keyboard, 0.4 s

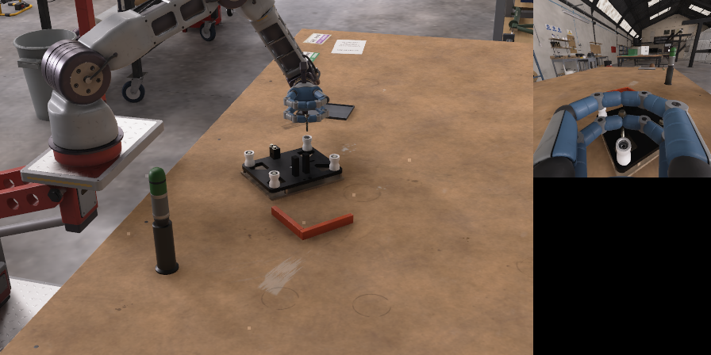R 70 800 1857, 0 0 -100, -100 0 0, 0, tips 19 -6 129, 18 5 129, -18 7 130, -18 -7 130. Base. Camera 928, -2 46 89, 100 4 0

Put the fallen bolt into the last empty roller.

> f4
